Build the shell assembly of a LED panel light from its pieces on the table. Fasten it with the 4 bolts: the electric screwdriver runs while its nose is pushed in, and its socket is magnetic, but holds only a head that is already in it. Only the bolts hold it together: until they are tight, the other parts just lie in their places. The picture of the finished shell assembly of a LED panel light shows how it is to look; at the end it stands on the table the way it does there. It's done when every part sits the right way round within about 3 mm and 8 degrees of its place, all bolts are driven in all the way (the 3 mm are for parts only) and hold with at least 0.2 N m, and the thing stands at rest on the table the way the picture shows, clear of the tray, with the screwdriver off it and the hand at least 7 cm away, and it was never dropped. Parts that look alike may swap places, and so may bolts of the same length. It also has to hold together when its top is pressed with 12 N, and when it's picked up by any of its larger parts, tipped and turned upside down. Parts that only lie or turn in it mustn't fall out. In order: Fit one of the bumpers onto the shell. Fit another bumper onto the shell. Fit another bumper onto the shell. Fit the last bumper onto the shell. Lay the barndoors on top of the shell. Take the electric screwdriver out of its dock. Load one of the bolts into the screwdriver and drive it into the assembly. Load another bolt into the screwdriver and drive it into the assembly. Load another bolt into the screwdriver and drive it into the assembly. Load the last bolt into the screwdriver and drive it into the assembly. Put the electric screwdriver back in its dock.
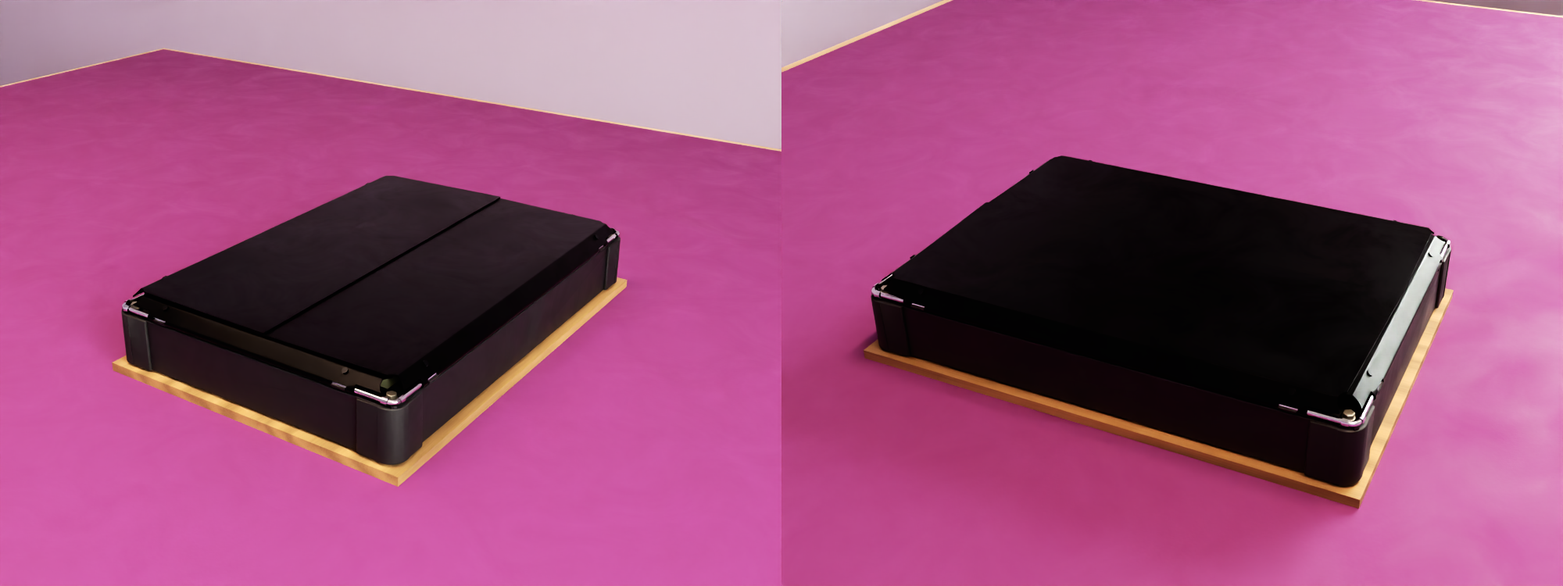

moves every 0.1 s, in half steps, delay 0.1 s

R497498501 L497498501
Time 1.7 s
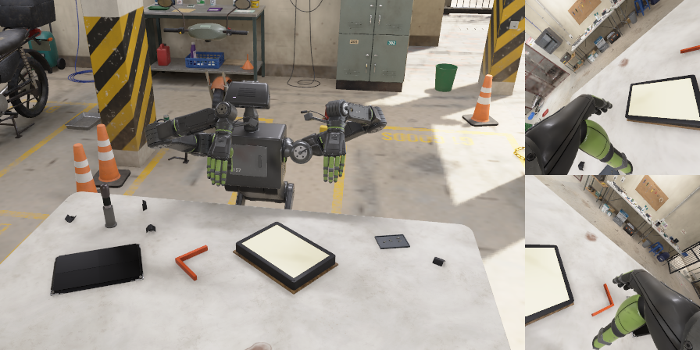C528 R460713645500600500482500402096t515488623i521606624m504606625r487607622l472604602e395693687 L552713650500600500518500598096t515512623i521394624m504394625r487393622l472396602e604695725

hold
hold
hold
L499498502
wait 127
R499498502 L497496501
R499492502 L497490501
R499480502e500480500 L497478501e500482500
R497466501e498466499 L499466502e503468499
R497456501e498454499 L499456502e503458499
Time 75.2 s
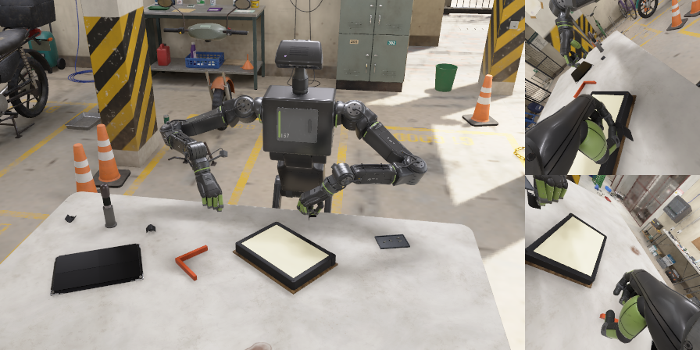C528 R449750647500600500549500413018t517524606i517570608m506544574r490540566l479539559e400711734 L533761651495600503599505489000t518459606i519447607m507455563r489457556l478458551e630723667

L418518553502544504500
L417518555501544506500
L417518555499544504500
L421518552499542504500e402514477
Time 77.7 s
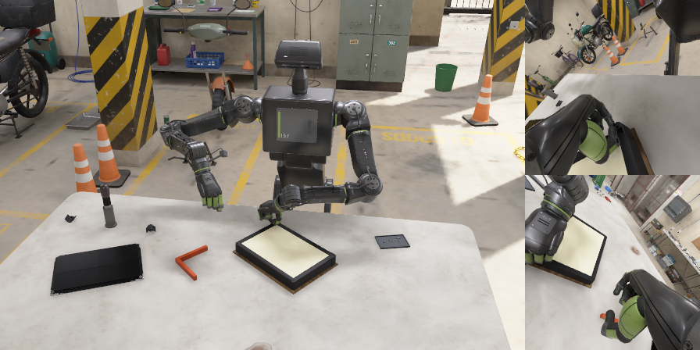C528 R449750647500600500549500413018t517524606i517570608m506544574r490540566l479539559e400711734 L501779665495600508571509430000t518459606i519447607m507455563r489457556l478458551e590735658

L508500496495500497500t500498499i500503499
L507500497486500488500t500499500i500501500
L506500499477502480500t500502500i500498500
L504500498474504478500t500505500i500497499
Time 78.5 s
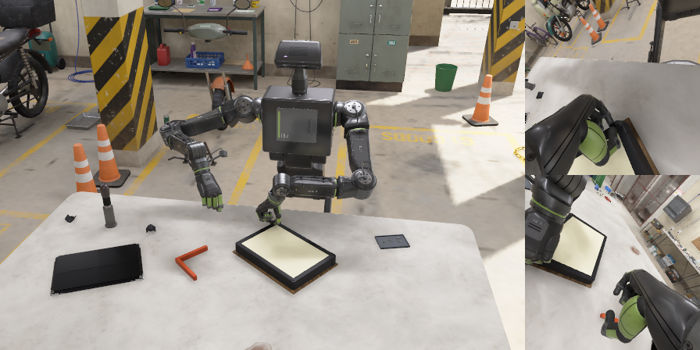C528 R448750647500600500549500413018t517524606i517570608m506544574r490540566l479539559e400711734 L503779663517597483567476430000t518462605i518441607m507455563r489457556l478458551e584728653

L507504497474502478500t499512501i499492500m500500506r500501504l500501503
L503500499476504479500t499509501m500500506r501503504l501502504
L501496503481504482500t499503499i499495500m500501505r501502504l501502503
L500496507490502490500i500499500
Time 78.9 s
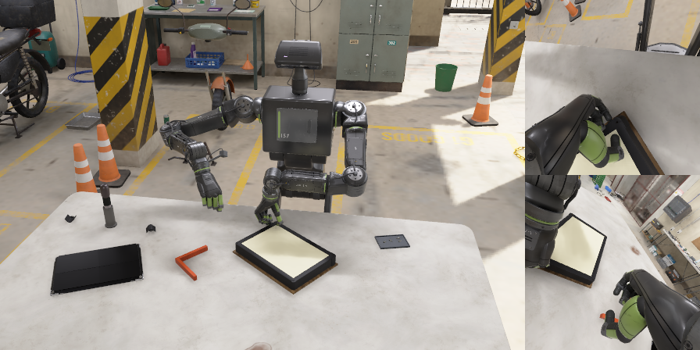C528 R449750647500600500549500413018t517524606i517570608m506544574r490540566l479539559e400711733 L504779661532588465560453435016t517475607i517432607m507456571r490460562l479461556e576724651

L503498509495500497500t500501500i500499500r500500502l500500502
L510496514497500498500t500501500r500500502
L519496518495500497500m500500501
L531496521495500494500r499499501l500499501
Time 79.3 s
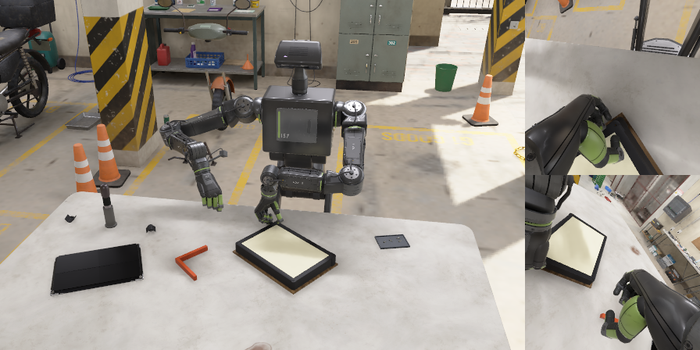C528 R449750647500600500549500413018t517524606i517570608m506544574r490540566l479539559e400711734 L505779663535585461558448437017t517476606i517430607m507457574r491461565l479461559e573723651

L533498520496502495500
L520498506497500498500l500500501
L509500494
L503500492500500500500
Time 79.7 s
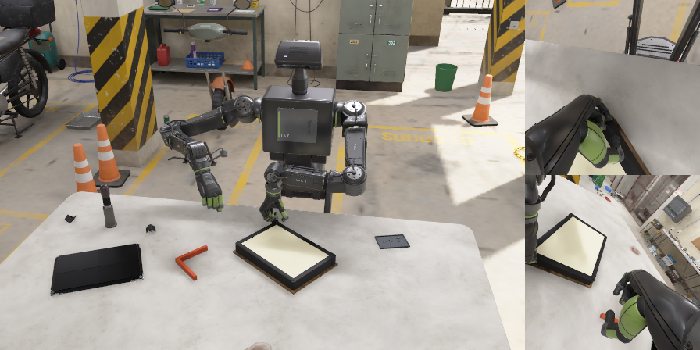C528 R449750647500600500549500413018t517524606i517570608m506544574r490540566l479539559e400711734 L510779666538583459556444439017t517476606i517430607m507457574r490460566l479461560e575723651

L500500493
L500500493
L500500493
hold
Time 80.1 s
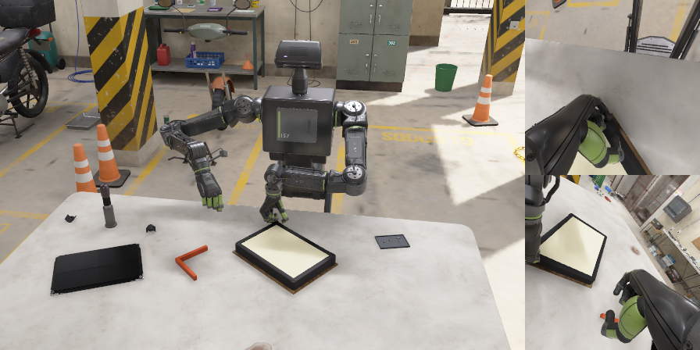C528 R449750647500600500549500413018t517524606i517570608m506544574r490540566l479539559e400711734 L510779664538583459556444438017t517476606i517430607m507457574r490460566l479461560e576723651

Li499500501
hold
hold
hold
hold
Li500501501
hold
hold
hold
hold
hold
Li499500500
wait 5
Lm499499500
hold
hold
hold
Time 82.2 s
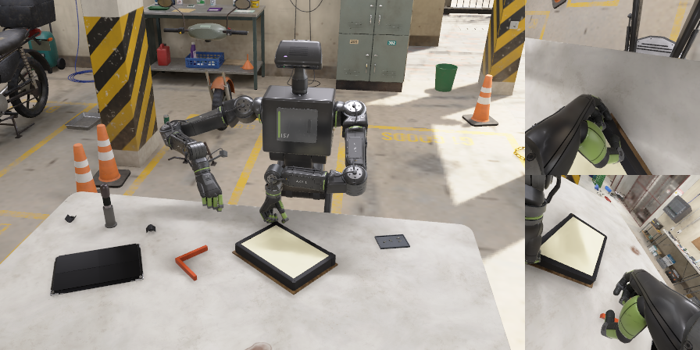C528 R449750647500600500549500413018t517524606i517570608m506544574r490540566l479539559e400711733 L510779664538583459556444438017t517476606i517431608m506457574r490460566l479461560e576723651

hold
Lm501501500
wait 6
Lm499499500
hold
R502496501
R501492503 L501500498
R497486505 L503500499
R492478509 L502500501e497494498
R488472511 L501498506m501501501
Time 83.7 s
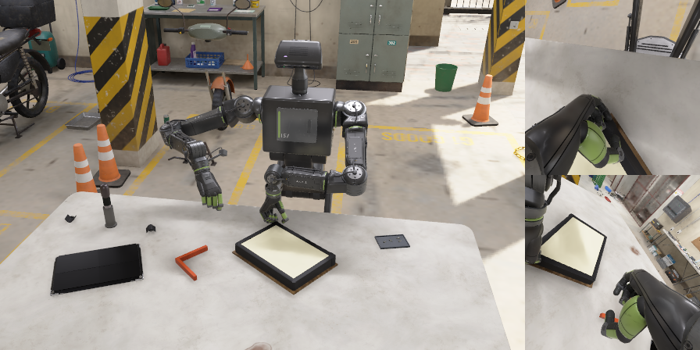C528 R448748648501600500549500413018t517524606i517570608m506544574r490540566l479539559e400710734 L510779664537583459556444438018t517476606i517431608m506456574r490460566l479461560e576723651

R487464513 L502492511
R483458515 L501482513502500501500i500499500
R479452517 L498466511505502503500
R478450519 L491454506510502507500t500501500
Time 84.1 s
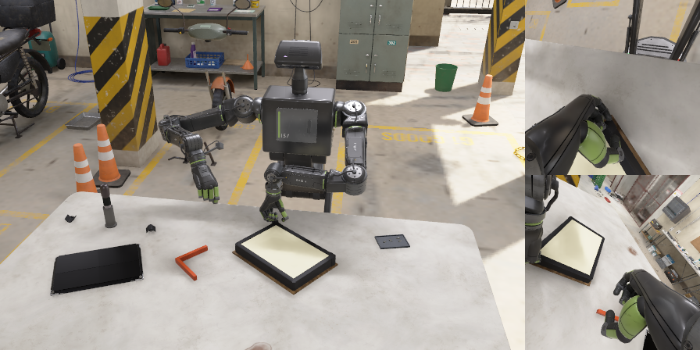C528 R444742650500600500549500413018t517524606i517570608m506544574r490540566l479539559e399706737 L510778665537583459556445438017t517476606i517430608m507457575r490460566l479461560e576722650

R478448519 L479456498519506515500
R478448519 L468464490530508523500t500501500
R479448517 L460474485540510527500
R480448515 L452482482543512532500t500501500i500499500
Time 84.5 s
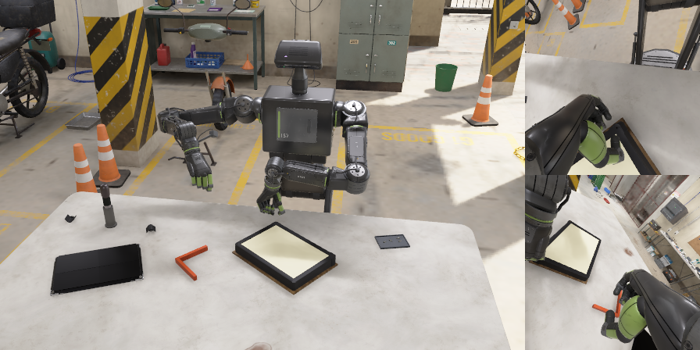C528 R439731654500600500549499413018t517524606i517570608m506544574r490540566l479539559e397699742 L505770666527592470558460429018t517477606i517430608m507457575r490460566l479461560e577721649

R480450515 L449486482545514533500
R482456516 L450486481545514533500
R483464515 L454488483542512531500
R486472510 L460490485536510529500
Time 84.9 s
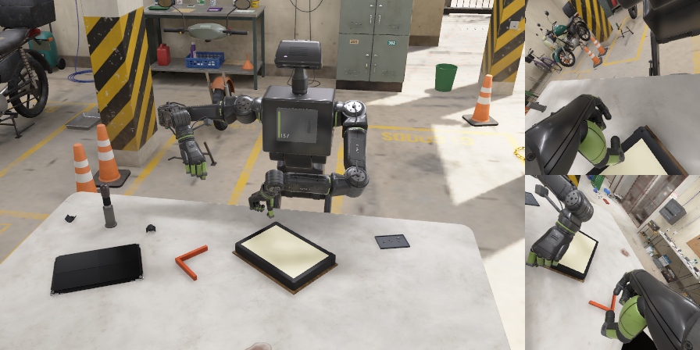C528 R434721657500600500549500413018t517524606i517570608m506544574r490540566l479539559e397694745 L493767663503600502555500417020t517477606i517429608m507457575r490460566l479461560e575726652

R493480507 L471490490527508521500
R497486505 L483494493515504513500
L494496498505502506500
hold
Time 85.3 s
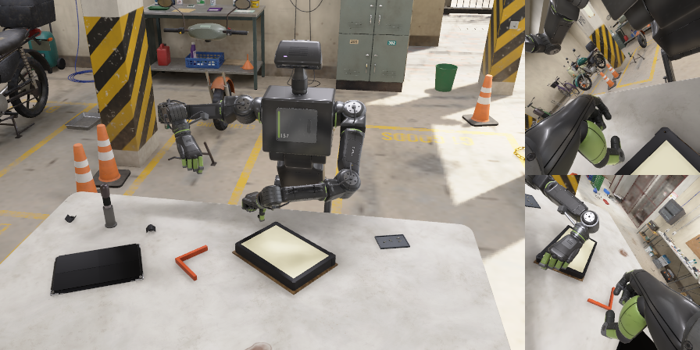C528 R432717658500600500549500413018t517524606i517570608m506544574r490540566l479539559e397693746 L485765661487597523549526417020t517477606i517429608m507457575r490460566l479461560e569729655

L502498501500500500500
hold
hold
hold
B501498499
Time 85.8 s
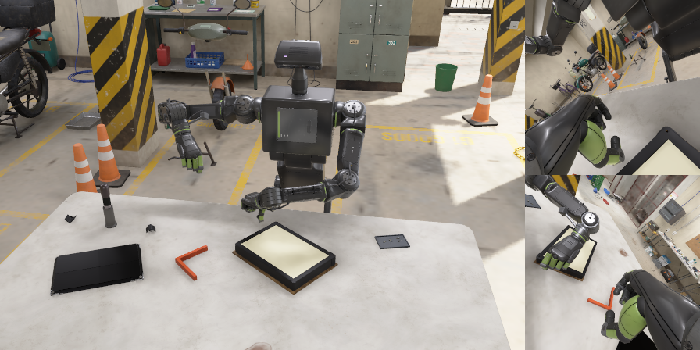C528 R432716658500600500549500413018t517524606i517570608m506544574r490540566l479539559e397693746 L485765661487596524548527417020t517477606i517429608m507457575r490460566l479461560e568729655

B503493497
L502498501 B507485493
B510476490
B514467487
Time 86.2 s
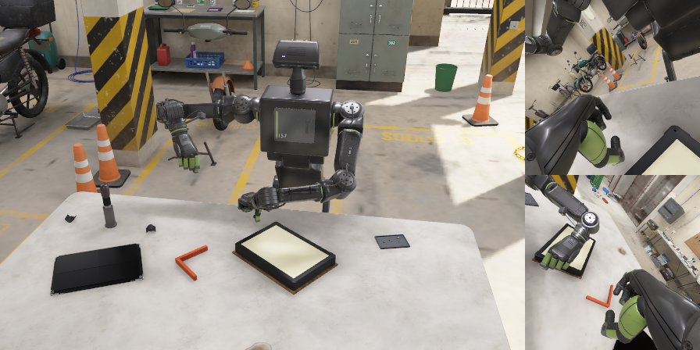C528 R427716659500600500548500412018t517524606i517570608m506544574r490540566l479539559e394693746 L480765660487596524547527416020t517477606i517429608m507457575r490460566l479461560e564729654

B516461484
B519455481
B520451479
B522446477
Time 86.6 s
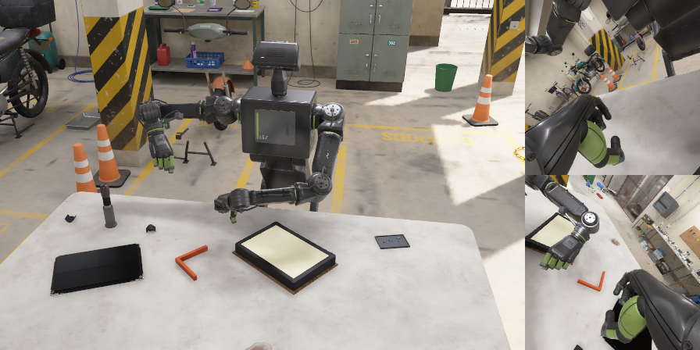C528 R403716660500600500543500410018t517524606i517570608m506544574r490540566l479539559e377693749 L456765659488596524543527414020t517477606i517429608m507457575r490460566l479461560e543729649

B523443476
B524442475
B524442475
B524443476
